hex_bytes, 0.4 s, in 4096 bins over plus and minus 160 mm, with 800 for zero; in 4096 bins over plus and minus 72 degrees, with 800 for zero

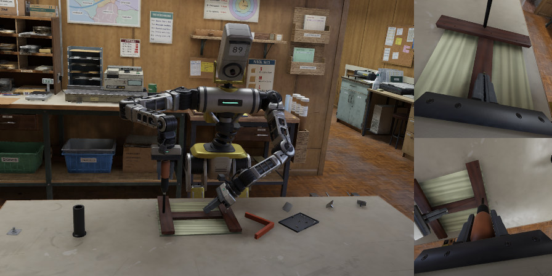R -125 566 1399, 0 100 -1, -99 0 -17, 35. L 46 718 1443, -74 67 -9, -13 0 99, 2. Base. Camera 1515, 2 28 96, 100 -6 0

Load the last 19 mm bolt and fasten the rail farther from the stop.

802805803800800800C6A7E3801826800800800FFF800800800
